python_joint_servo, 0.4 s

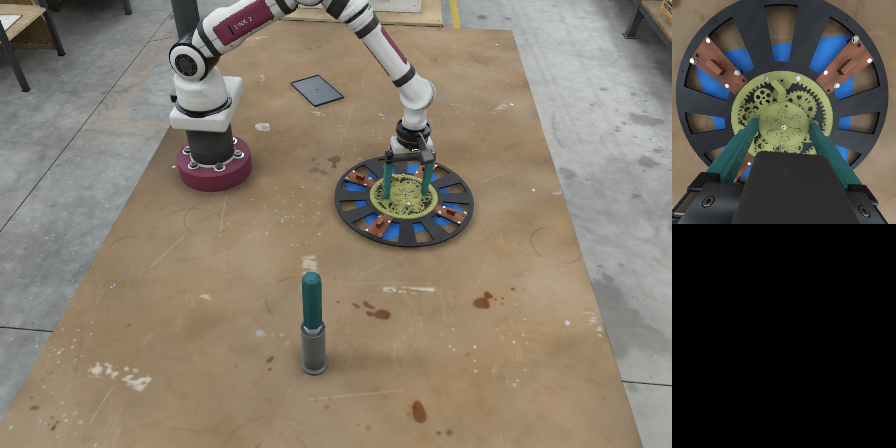R joints 8 50 89 -12 48 -124, 450 -64 784, 0 0 -100, 97 23 0, 74. Camera 385 -996 1563, -7 72 -69, 100 10 0
arm.servo_j([0.142, 0.874, 1.557, -0.213, 0.830, -2.167])
arm.gripper.move(0.074)

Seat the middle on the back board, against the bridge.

arm.gripper.move(0.064)
